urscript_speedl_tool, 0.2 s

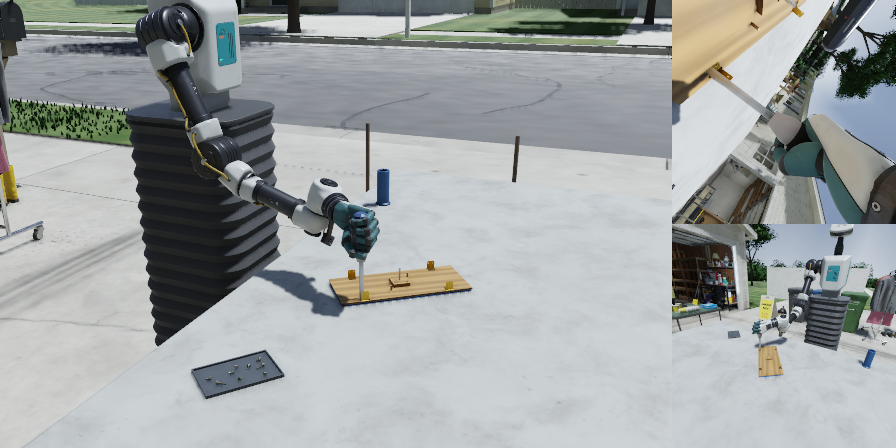R 33 541 1273, -18 13 -98, 98 11 -16, 0, tips 36 63 103, 20 35 70, 5 34 70, -9 31 65, -21 30 63. Base. Camera 692, 0 35 94, 100 1 0

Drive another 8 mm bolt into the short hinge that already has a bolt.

speedl(in_tool([0.000, 0.000, 0.000, 0.00, 0.00, 0.00]), a=5)
rq_move(255)
set_thumb([0.000, 0.000, 0.000])
set_index([0.000, 0.000, 0.000])
set_middle([0.000, 0.000, 0.000])
set_ring([0.000, 0.000, 0.000])
set_little([0.000, 0.000, 0.000])
set_base([0.000, 0.000, 0.00])
